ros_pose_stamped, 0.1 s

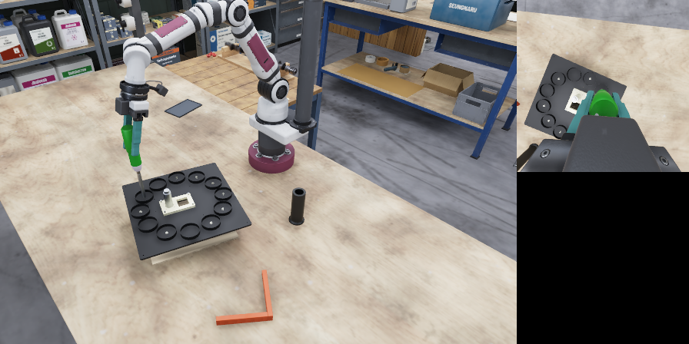R 496 -29 263, 28 1 -96, 1 -100 -1, 34. Camera 798 796 810, -54 -58 -61, -74 67 1
pose: {position: {x: 0.4956, y: -0.0288, z: 0.2627}, orientation: {x: -0.990, y: -0.004, z: -0.141, w: 0.006}}
gripper: {position: 0.0342}

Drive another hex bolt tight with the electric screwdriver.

pose: {position: {x: 0.4957, y: -0.0288, z: 0.2587}, orientation: {x: -0.990, y: -0.004, z: -0.142, w: 0.006}}
gripper: {position: 0.0243}
